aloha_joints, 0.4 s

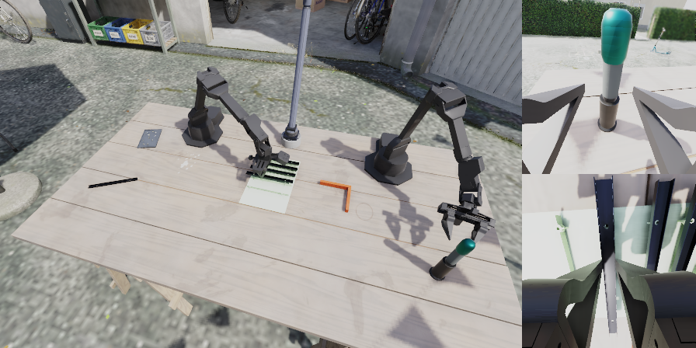R joints 61 28 86 0 66 -29, 290 -62 801, 0 1 -100, -100 0 0, 14. L joints -42 9 128 108 55 43, 485 639 904, 95 -19 -25, -20 -98 1, 55. Camera 1066 196 1683, -64 -22 -73, -29 96 -3
[-0.732, 0.162, 2.227, 1.877, 0.955, 0.746, 0.84, 1.059, 0.483, 1.504, 0.000, 1.145, -0.513, 0.21]

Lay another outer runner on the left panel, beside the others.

[-0.732, 0.162, 2.227, 1.877, 0.955, 0.746, 0.84, 1.059, 0.503, 1.524, 0.001, 1.108, -0.513, 0.17]
